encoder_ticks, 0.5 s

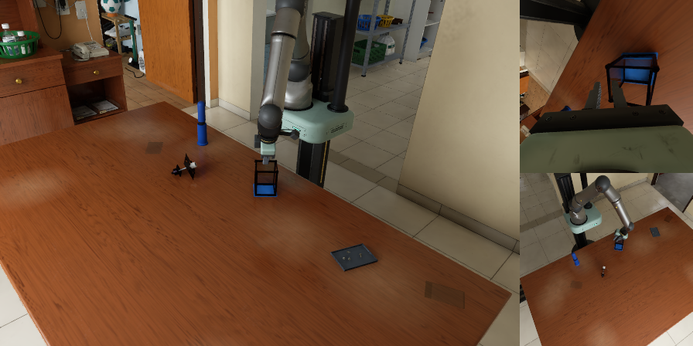R joints -34 38 0 109 -8 57 80, 388 199 114, -27 -32 -91, 59 69 -42, 20. Torso joints 537. Base. Camera 1292 1105 848, -59 -61 -53, -73 68 4
1666,2486,2047,3291,1957,2693,2955,20,537,0,0,2048

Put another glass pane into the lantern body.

1666,2482,2047,3291,1957,2696,2955,20,537,0,0,2048
